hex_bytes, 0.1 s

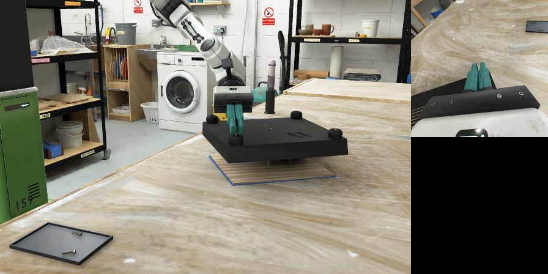R 73 231 965, 4 52 -85, -100 1 -5, 6. Base. Camera 375, 0 26 97, 100 0 0

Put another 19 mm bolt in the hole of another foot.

7FA80A7FA800800800FFA800800800
